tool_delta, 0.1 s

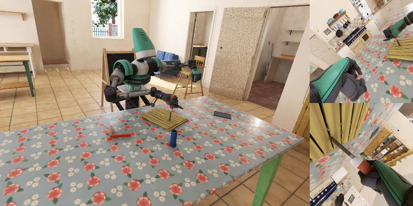R 189 498 1174, 46 6 -89, 85 27 45, 0, tips 33 78 95, 29 110 121, 5 34 71, -9 30 68, -21 28 66. L 388 416 1537, 6 97 -25, -21 26 94, 3, tips 18 -34 107, 18 -60 108, 6 -43 74, -10 -40 66, -21 -39 59. Base. Camera 1424, 2 38 92, 100 -6 0

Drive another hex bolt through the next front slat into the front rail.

R489489504499501506500t499504497i499500500m500510483r499512482l499513481 L500500499500500500499t500500500i500501500m500500500r500500500l500500500 B500500500
